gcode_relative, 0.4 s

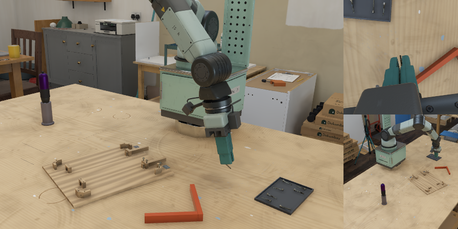R 372 288 106, -3 24 -97, 99 16 1, 6. Camera 1094 614 485, -78 -53 -33, -57 82 2

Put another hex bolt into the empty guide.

G91 G1 X44.5 Y-66.0 Z4.6 A-13.3 B-2.8 C4.8 S0.2
